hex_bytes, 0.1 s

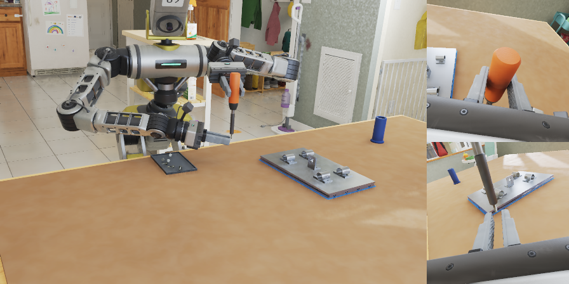R 58 450 1281, 99 16 -2, -3 0 -100, 14. L 76 298 1274, 25 40 -88, -96 0 -27, 30. Base. Camera 1285, 2 34 94, 100 -4 0

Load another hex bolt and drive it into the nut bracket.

7E68017AD80877F7E4E048357677F47D87FC811D23800800800
